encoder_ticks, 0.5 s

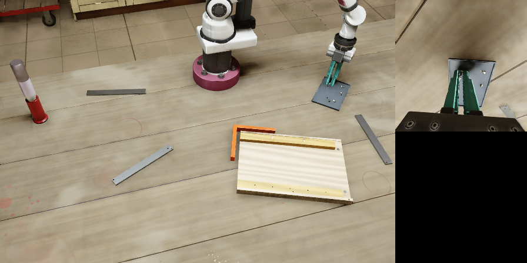R joints -72 47 99 -24 46 117, 155 375 776, 11 -12 -99, 73 69 0, 7. Camera 1045 -352 1668, -65 18 -74, 26 97 0
1227,2587,3169,1770,2569,3378,7

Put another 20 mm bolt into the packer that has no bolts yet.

1227,2589,3172,1770,2564,3381,4
